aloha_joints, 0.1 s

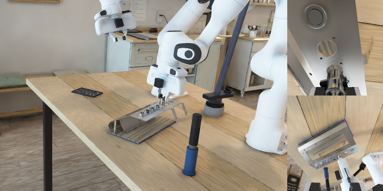R joints -45 -35 41 140 44 87 -107, 432 -265 351, -15 42 -90, -98 7 19, 34. L joints 3 2 42 149 -12 26 64, 377 44 150, 9 1 -100, -15 99 0, 24. Camera 1229 1119 595, -54 -78 -31, -83 55 8
[0.045, 0.035, 0.736, 2.608, -0.210, 0.458, 1.111, 0.30, -0.788, -0.610, 0.711, 2.450, 0.766, 1.512, -1.863, 0.43]

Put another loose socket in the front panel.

[0.055, 0.045, 0.725, 2.627, -0.326, 0.408, 1.212, 0.00, -0.788, -0.610, 0.711, 2.450, 0.766, 1.512, -1.863, 0.43]
